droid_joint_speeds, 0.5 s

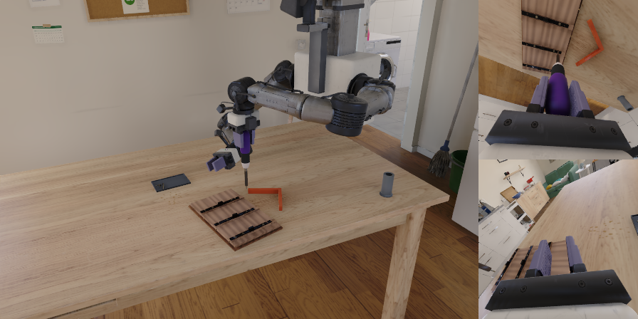R joints 34 38 -64 120 -29 -58 92, 537 -116 125, 97 21 -13, 16 -95 -28, 28. L joints 96 26 -86 97 97 -96 -18, 523 77 285, 1 -1 -100, -100 -2 -1, 34. Torso joints 437. Base. Camera 1193 999 763, -52 -74 -43, -81 59 -4

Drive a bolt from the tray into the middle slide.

[0.01, -0.03, 0.20, -0.08, 0.48, -0.17, 0.25, 0.70, -0.09, 0.44, -0.10, 0.19, -0.10, 0.12, -0.26, 0.98, -0.002, 0.000, 0.000, 0.000]
